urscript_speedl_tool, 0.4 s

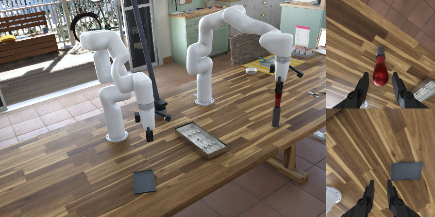R -128 749 1193, 0 100 0, 6 0 -100, 27. L 563 685 1474, -2 100 0, -43 -1 -90, 50. Camera 920, -4 46 89, 100 8 0

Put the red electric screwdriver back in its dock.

speedl(in_tool([0.000, 0.000, 0.000, 0.00, 0.00, 0.00]), a=5) # right
rq_move(178) # right
speedl(in_tool([-0.003, 0.003, -0.092, 0.00, 0.00, 0.00]), a=5) # left
rq_move(113) # left
